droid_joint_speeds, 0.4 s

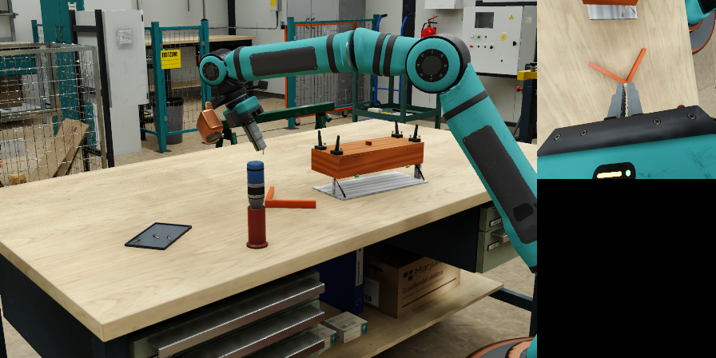R joints -28 28 70 -8 109 -66, 752 342 156, -33 -31 -89, -94 0 34, 6. Camera -587 1229 505, 80 -54 -26, -57 -82 -2

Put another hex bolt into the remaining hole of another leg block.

[0.15, -0.08, 0.15, -0.52, -0.01, 0.59, 1.00]
